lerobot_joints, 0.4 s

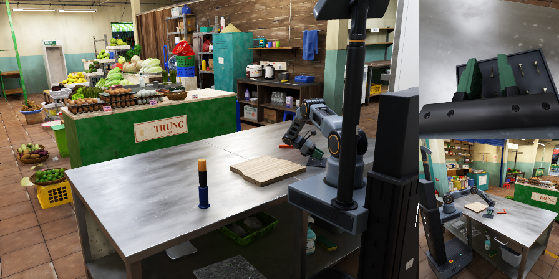R joints 24 69 66 -46 92 -35, 437 -316 798, -76 -45 -47, -51 86 0, 26. Torso joints 455. Base. Camera -700 1111 1415, 81 -51 -28, -54 -84 -4
{"j1.pos": 24.1, "j2.pos": 69.1, "j3.pos": 65.8, "j4.pos": -45.9, "j5.pos": 91.7, "j6.pos": -35.4, "grip.pos": 28, "t1.pos": 455.0, "forward.pos": 0.0, "left.pos": 0.0, "turn_left.pos": 0.0}

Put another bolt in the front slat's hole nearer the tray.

{"j1.pos": 24.3, "j2.pos": 70.7, "j3.pos": 65.2, "j4.pos": -46.1, "j5.pos": 91.0, "j6.pos": -34.8, "grip.pos": 13, "t1.pos": 455.0, "forward.pos": 0.0, "left.pos": 0.0, "turn_left.pos": 0.0}
